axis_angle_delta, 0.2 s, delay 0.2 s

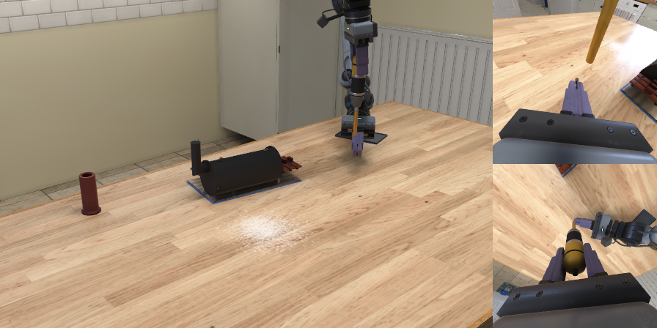R 478 -10 307, 6 9 -99, -84 55 0, 35. L 473 9 70, 59 -69 -43, -76 -65 -1, 2. Base. Camera 1435 -1183 647, -71 59 -38, 64 77 -1

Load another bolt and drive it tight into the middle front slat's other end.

right position: 0.6 0.9 -2.1; rotation: 0.15 0.02 -0.99 1.6; gripper: 0.0
left position: 0.0 0.0 0.0; gripper: 0.0
base: 0.0 0.0 0.0
